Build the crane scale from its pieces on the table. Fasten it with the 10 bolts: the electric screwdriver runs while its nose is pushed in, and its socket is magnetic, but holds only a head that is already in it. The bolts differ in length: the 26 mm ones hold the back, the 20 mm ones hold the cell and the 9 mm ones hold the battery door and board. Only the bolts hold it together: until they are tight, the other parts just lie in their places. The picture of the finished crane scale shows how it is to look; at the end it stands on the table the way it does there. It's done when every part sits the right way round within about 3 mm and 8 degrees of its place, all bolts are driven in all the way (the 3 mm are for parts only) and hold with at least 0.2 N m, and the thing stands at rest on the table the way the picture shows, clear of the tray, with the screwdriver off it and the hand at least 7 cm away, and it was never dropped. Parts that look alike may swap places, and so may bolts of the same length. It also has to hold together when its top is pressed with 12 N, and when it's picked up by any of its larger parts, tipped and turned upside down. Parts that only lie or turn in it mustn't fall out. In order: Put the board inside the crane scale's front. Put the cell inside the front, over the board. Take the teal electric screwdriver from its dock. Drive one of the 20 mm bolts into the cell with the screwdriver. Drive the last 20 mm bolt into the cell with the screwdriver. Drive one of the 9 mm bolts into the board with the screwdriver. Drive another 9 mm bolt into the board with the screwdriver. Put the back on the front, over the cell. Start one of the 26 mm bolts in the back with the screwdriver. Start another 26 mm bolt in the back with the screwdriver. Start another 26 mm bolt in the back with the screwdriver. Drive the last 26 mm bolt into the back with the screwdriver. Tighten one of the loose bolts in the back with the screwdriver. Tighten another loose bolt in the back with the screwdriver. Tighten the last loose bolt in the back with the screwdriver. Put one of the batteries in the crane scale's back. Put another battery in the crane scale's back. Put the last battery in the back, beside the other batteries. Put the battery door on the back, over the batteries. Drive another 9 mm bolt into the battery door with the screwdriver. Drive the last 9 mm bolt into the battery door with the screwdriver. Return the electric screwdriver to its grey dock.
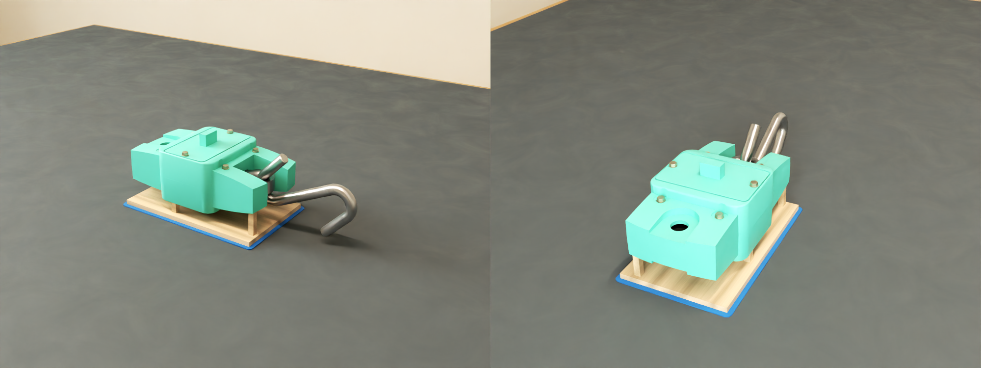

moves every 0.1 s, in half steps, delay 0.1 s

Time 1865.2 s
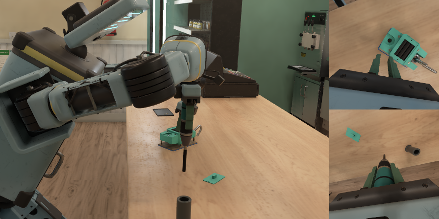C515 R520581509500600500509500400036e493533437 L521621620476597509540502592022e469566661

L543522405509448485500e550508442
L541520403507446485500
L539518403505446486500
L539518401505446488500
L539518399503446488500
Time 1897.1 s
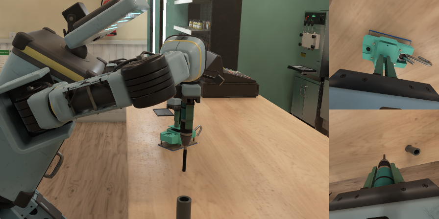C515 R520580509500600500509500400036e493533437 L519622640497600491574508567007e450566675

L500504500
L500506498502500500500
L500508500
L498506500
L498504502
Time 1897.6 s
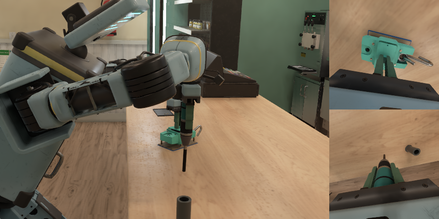C515 R520580509500600500509500400036e493533437 L519624639498600492574507567007e449567675

L498502502
L498500502502500502500
L498500500
L498502500504500504500
L500504500504502504500
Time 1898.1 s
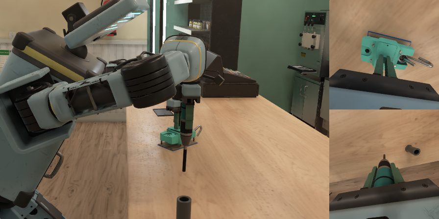C515 R520580509500600500509500400036e493533437 L519624640497600493574507567007e450567675

L500502502504502504500
L502502502502500502500
L502502502502500500500
L500502500504500496500
L500502500504500494500
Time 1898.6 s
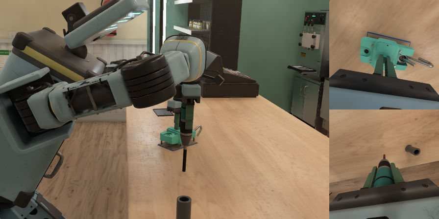C515 R520580509500600500509500400036e493533437 L519625640495600497574506566007e451567674

L500502502506500494500
L500500502506500496500
L500500500504500496500
L500502500504500496500
L500502500502500498500
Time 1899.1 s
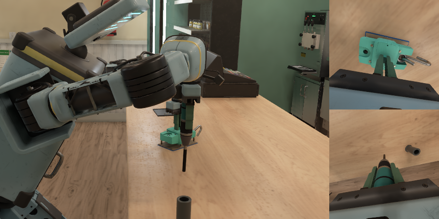C515 R520580509500600500509500400036e493533437 L519625640500600501574499567007e450567674

hold
hold
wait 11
L500502500500500500507
hold
hold
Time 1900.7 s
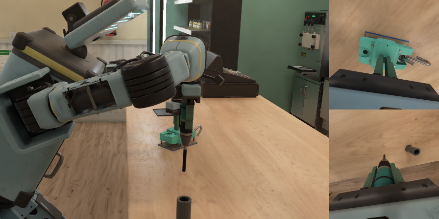C515 R520580509500600500509500400036e493533437 L519626640500600501574499567013e450567674

hold
hold
hold
hold
hold
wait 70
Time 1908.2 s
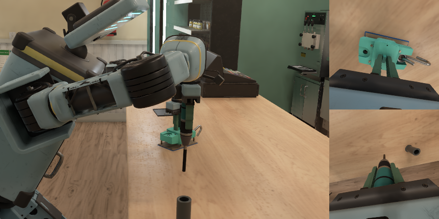C515 R520580509500600500509500400036e493533437 L519626640500600501574499567014e450567674

hold
hold
hold
hold
hold
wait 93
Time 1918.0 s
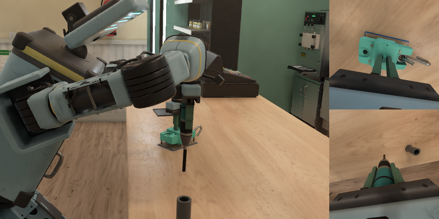C515 R520580509500600500509500400036e493533437 L519626640500600501574499567014e450567674

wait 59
L500500500
L500494502
L500486502
L500476502
L502470500
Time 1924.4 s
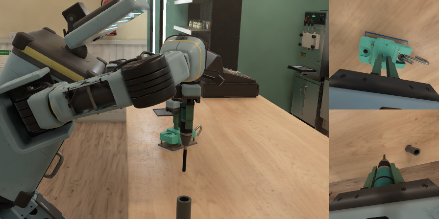C515 R520580509500600500509500400036e493533437 L519624640500600501574499567014e450567674

L502468498
L500470496
L500478498
L498490498
hold
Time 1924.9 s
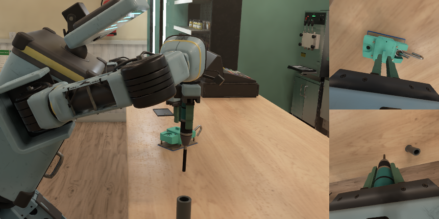C515 R520580509500600500509500400036e493533437 L519616640500600501574499567014e450565674

L500500500
hold
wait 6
B500502500
B500504500
B500508500
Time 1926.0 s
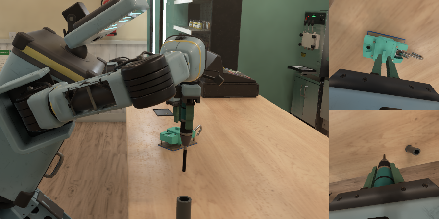C515 R520580509500600500509500400036e493533437 L519616640500600502574499567014e450565675

B500511500
B500515500
B500518500
B500521500
B500523501
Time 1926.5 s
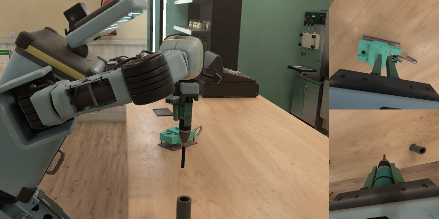C515 R519580517500600500509500400036e492533444 L519616648500600501574499567014e450565681

B500526501
B500528500
B501531500
B501533500
L500500502 B500534501
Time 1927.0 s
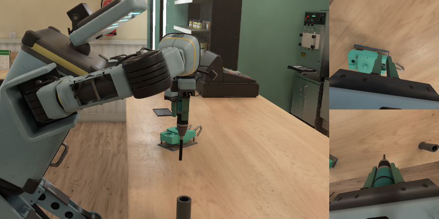C515 R518580532500600500509500400036e491533459 L517616663500600501574499567014e449565696

B500535501
B500537500
B500538500
B500538501
B500538501
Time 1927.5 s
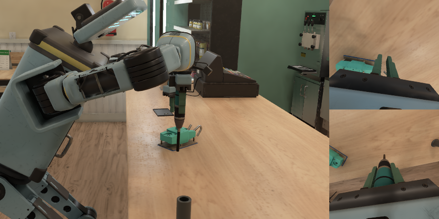C515 R516580553500600500509500400036e490533479 L515616684500600501574499567014e447565716

B500538500
B500538500
B501538500
B501537501
B500535501
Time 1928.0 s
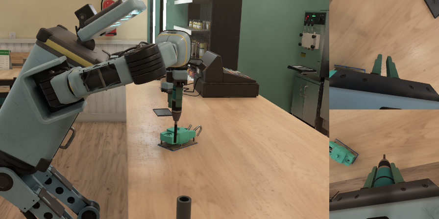C515 R515580574500600500509500400036e488533500 L514616705500600501574499567014e445565737

B500533500
B500531500
B500530500
B500528501
B500525501
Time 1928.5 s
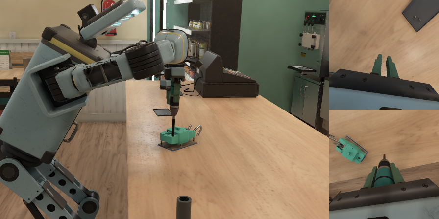C515 R513580592500600500509500400036e487533518 L512616723500600501574499567014e443565756

B500522500
B500519500
B500516500
B500513500
B500510500
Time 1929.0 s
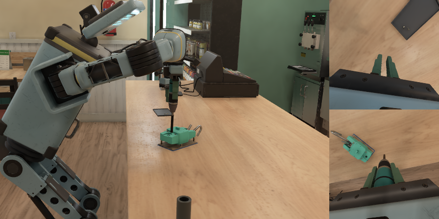C515 R512580604500600500509500400036e486533531 L511616735500600501574499567014e442565769

B500506500
B500503500
hold
hold
hold
